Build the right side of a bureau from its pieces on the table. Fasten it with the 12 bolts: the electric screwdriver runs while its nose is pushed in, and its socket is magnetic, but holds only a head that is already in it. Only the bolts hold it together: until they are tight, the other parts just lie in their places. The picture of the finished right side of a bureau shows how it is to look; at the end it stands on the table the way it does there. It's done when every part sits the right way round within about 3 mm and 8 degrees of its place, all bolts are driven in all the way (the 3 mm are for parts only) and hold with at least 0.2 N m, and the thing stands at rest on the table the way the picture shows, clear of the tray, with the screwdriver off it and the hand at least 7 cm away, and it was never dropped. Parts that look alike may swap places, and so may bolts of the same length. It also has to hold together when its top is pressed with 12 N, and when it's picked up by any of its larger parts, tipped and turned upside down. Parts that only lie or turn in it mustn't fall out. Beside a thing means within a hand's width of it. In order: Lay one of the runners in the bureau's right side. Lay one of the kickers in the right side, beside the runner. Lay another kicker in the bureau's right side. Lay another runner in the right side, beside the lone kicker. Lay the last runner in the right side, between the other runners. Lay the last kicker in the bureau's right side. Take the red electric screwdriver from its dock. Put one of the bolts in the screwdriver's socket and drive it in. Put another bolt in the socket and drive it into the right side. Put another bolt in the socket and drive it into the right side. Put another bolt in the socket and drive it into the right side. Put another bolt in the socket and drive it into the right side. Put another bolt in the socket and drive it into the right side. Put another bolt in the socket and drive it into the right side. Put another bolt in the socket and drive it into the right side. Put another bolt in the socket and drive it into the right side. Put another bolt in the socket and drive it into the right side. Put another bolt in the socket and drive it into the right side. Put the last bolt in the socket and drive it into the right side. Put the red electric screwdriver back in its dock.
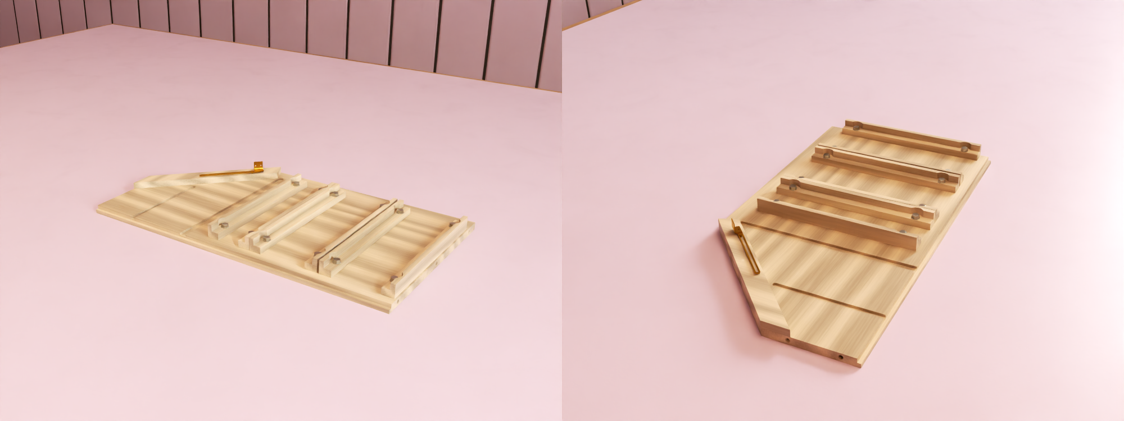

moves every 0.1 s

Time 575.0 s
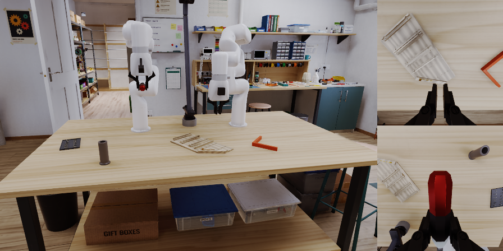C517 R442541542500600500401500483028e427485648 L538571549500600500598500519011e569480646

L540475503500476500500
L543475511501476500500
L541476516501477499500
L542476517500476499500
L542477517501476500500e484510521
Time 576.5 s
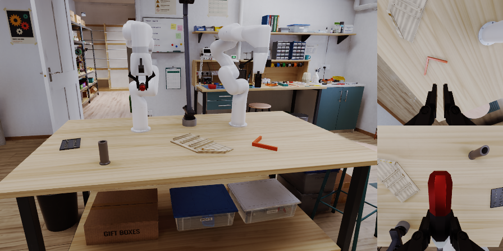C517 R442541542500600500401500483028e427485648 L590541567500600500535500594011e552489666

hold
hold
Le506498502
Le518494507
Le527492510
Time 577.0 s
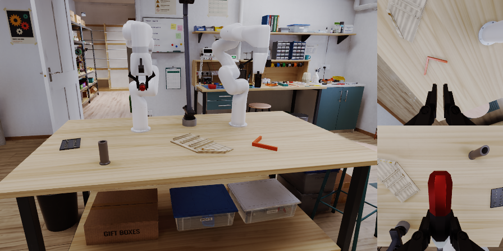C517 R442541542500600500401500483028e427485648 L590541567500600500535500594011e555488667

Le530492510
Le529493509
Le525495506
hold
hold
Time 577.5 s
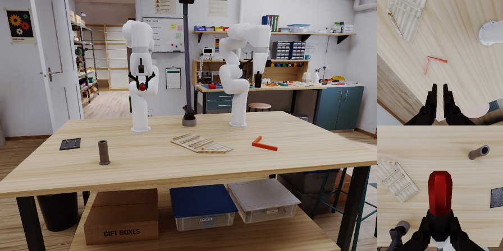C517 R442541542500600500401500483028e427485648 L590541567500600500535500594011e568485671

hold
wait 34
R502500500500499499500 L499500500500499500539
R507501500501496496500 L497500498500494500500
R515503501501491491500 L494499494500487500500
R526507502501485484500 L489498489500478500500
